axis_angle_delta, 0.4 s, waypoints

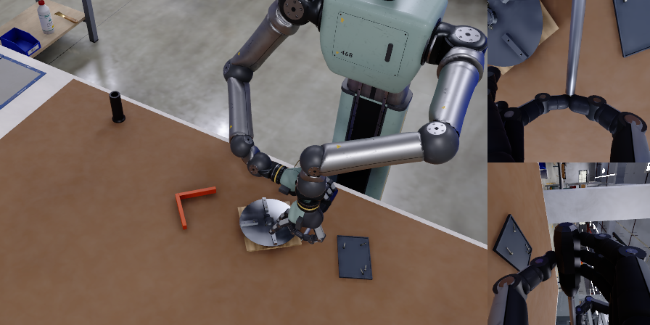R 382 32 136, 6 100 0, -2 0 100, 23, tips 0 -21 145, 23 19 146, 0 19 146, -23 19 147. L 553 33 135, 1 0 -100, 3 100 0, 0, tips 0 8 129, 23 -84 142, 0 -6 131, -23 -84 142. Base. Camera 1499 333 1477, -61 -32 -73, -48 88 2

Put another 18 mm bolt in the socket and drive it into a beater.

right position: 0.3 0.0 0.1; rotation: -0.19 -0.50 -0.84 0.3; gripper: 0.8; thumb: 0.0 2.6 -1.1; index: 0.0 -1.7 -0.6; middle: 0.0 -1.3 -0.5; ring: 0.0 -1.4 -0.5
left position: -0.3 0.1 -0.2; rotation: 0.06 1.00 0.02 0.3; thumb: 0.0 -0.2 -0.1; index: 0.0 -0.2 -0.1; middle: 0.0 0.4 -0.3; ring: 0.0 -0.2 -0.1
base: 0.0 0.0 0.0
